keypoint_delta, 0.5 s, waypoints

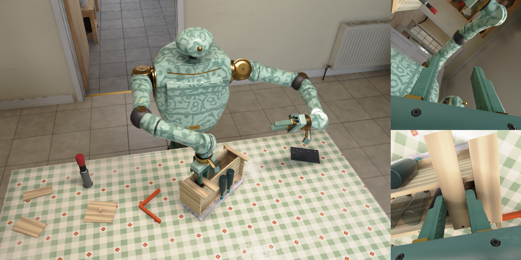R 45 1118 939, 0 100 0, -68 0 -73, 27. L 364 986 1130, -98 0 -18, 9 -86 -49, 44. Base. Camera 1318, 1 67 74, 100 -1 0

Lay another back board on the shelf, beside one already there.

R493505507481501481518500521 L500500500499501500499501500 B500500500
